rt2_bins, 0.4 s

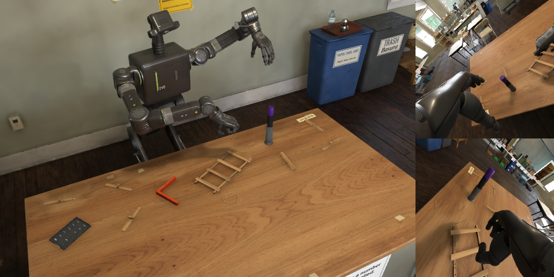R 493 90 936, -1 -1 -100, 34 94 -1, 20, tips 17 22 106, 17 71 108, 6 44 74, -10 40 66, -22 39 59. L 344 408 1188, 0 0 -100, -100 0 0, 96, tips 15 12 123, 21 -106 124, 4 -106 125, -13 -107 122, -28 -104 102. Base. Camera 1680 -773 2001, -68 43 -59, 56 83 -5

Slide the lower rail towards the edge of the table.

0 140 129 82 129 128 183 201 128 128 128 128 128 128 128 128 128 128 128 128 128 128 128 128 128 128 128 128 128 0 128 128 128 128 128 128 128 128 128 128 128 128 128 128 128 128 128 128
